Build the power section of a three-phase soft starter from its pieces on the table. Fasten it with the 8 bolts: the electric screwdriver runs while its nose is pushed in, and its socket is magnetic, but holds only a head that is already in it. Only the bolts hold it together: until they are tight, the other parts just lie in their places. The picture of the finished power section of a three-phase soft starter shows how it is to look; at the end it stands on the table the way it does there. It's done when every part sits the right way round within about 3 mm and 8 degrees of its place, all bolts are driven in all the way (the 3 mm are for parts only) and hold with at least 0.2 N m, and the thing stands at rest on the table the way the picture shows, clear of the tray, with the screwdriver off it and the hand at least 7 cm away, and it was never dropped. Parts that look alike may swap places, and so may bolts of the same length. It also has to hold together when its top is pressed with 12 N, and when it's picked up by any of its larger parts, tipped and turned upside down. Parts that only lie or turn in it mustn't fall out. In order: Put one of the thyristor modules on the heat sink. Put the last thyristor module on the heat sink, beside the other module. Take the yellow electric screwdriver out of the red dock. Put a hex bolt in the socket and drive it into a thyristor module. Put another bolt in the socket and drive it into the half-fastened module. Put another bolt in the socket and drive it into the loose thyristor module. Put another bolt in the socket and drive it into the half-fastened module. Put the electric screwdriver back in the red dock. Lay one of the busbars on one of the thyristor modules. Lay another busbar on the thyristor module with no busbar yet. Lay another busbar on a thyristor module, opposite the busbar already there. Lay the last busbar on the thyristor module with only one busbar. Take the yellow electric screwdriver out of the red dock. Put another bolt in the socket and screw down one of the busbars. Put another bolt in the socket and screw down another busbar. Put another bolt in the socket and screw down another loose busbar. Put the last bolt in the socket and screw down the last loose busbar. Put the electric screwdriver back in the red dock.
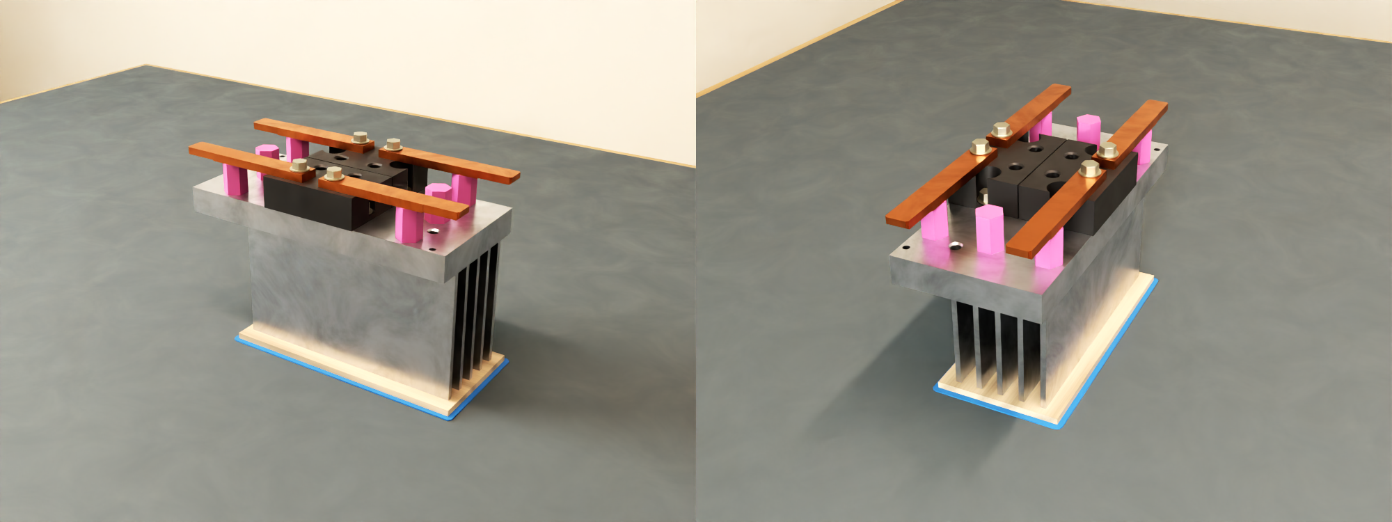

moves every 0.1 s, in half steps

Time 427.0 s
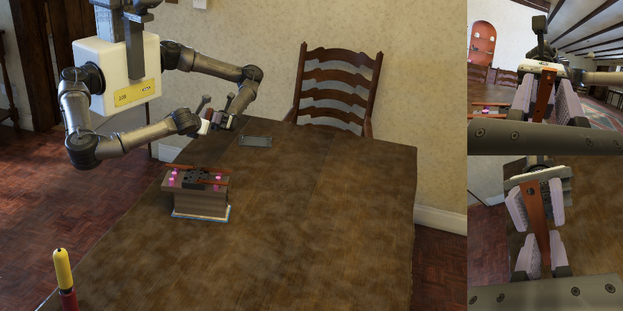C530 R482698642536549579590504457015e388687574 L486687645465447423413489547032e525696756

L510514522
R499500495499504502500 L518524536
R495502485496510507500 L524532549
R487504471492516514500 L530530551508496498500
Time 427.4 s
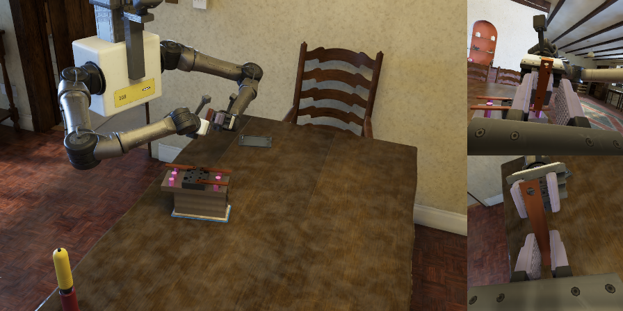C530 R482698642537549579589504455015e387686573 L488690650465447423413489547032e524695763

R480506460488522521500 L537524548522492494500
R480508455487526522500 L541512541533486492500
R482506459487524522500 L542506532540484491500
R481506461488522521500 L538502525539484493500
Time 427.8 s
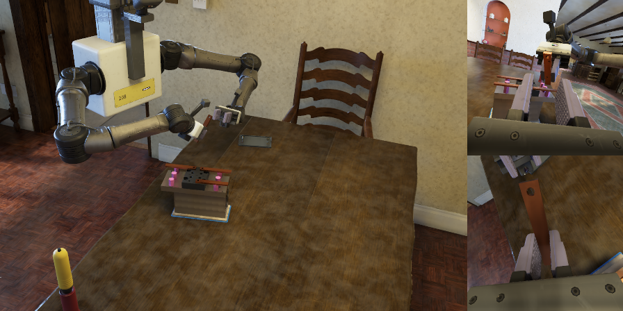C530 R479700633542561568580512441015e381679571 L496694659469462413409485539032e523688778

R481506458488524521500 L533500520535486493500
R482506456488526521500 L530502520532488493500
R481506461488524521500 L533504522535486493500
R480506463488522521500 L535502523535486493500
